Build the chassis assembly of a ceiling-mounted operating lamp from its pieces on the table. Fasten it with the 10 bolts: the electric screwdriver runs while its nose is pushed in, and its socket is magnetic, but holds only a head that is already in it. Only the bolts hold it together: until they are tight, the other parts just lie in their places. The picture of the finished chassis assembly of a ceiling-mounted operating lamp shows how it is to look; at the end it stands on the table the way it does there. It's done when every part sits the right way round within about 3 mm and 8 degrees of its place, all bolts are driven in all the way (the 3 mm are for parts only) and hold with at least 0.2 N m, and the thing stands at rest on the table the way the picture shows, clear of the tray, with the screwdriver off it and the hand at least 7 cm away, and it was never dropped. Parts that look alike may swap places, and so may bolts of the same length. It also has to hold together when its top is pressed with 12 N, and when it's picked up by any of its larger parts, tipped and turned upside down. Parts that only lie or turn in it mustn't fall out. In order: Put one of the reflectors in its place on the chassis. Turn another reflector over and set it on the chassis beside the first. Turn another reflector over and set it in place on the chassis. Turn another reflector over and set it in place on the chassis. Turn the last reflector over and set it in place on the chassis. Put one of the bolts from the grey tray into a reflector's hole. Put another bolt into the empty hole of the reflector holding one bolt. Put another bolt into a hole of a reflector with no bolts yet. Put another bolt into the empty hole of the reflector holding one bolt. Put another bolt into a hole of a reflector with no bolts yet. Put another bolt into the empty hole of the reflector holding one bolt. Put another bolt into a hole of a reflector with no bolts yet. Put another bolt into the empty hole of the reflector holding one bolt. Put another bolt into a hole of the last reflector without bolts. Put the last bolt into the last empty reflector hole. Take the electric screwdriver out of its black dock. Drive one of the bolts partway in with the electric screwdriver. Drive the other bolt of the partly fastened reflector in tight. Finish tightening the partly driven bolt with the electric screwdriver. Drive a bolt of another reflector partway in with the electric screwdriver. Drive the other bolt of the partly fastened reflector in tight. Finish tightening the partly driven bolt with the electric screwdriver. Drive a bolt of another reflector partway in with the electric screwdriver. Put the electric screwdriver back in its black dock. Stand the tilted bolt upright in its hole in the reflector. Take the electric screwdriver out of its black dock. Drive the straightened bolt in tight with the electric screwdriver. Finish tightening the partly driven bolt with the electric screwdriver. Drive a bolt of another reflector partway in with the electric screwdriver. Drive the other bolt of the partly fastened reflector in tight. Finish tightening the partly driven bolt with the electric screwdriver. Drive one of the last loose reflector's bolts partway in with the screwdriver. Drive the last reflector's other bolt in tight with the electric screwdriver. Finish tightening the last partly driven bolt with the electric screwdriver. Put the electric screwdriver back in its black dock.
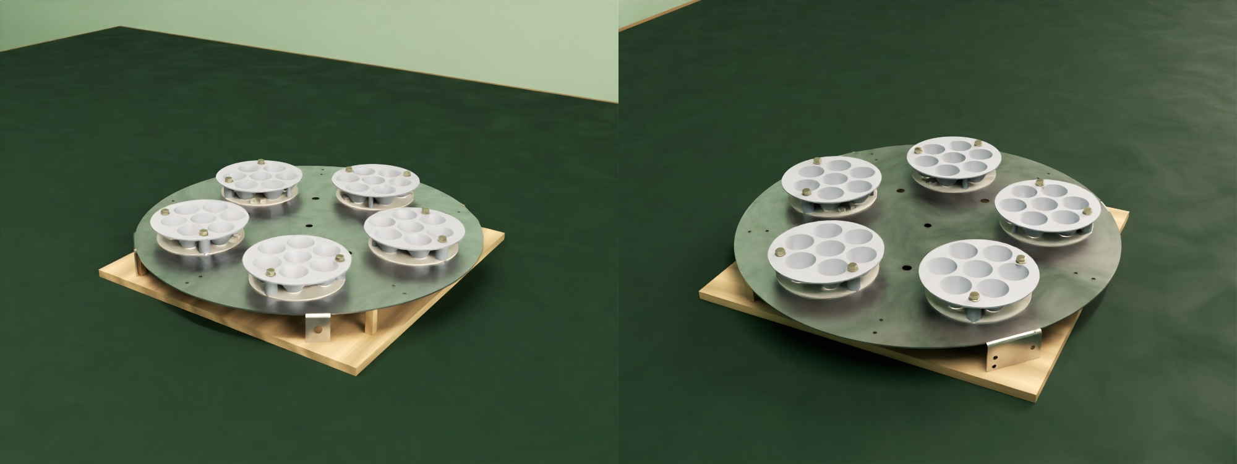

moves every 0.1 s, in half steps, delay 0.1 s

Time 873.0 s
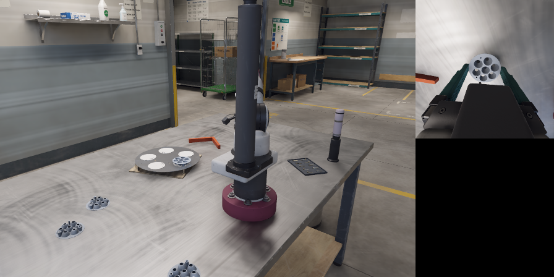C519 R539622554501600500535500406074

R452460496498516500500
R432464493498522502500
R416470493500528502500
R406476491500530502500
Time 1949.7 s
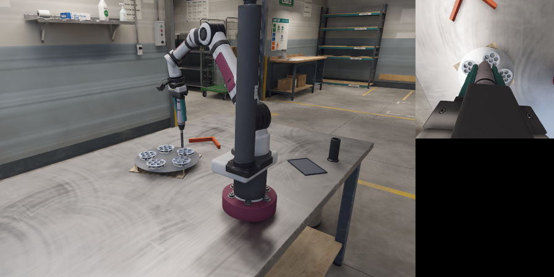C519 R474583555510599508563500423032

hold
hold
hold
hold
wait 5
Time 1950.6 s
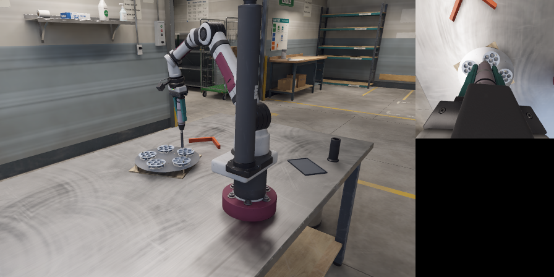C519 R474583555510599508563500423032

R502498500
hold
hold
hold
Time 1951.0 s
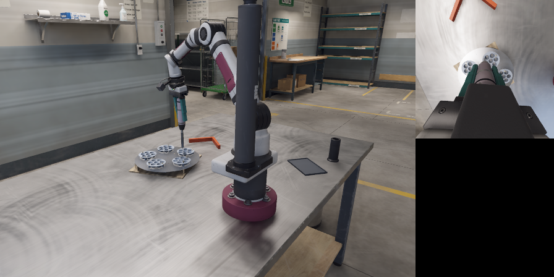C519 R475583555510599508563500423032

R500502500
hold
hold
hold
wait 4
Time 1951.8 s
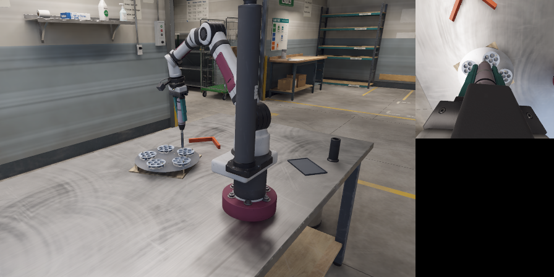C519 R475583555510599507563500423032

hold
hold
hold
hold
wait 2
